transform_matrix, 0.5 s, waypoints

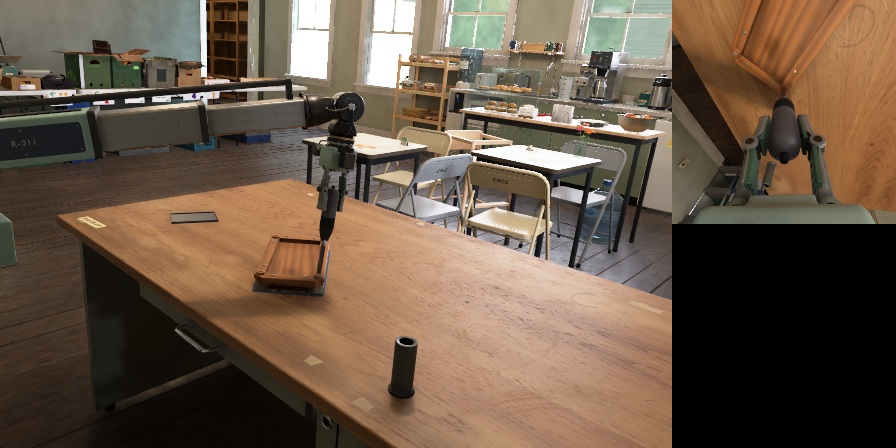R 751 -403 215, -18 -4 -98, 97 -18 -17, 34. Base. Camera -147 -1303 578, 68 66 -31, 71 -70 6
matrix: 0.170 0.968 -0.184 0.751 0.983 -0.180 -0.039 -0.403 -0.071 -0.174 -0.982 0.215; gripper: 0.034
base: 0.000 0.000 0.000

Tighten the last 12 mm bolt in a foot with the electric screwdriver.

matrix: 0.197 0.964 -0.178 0.749 0.977 -0.207 -0.044 -0.404 -0.079 -0.165 -0.983 0.215; gripper: 0.024
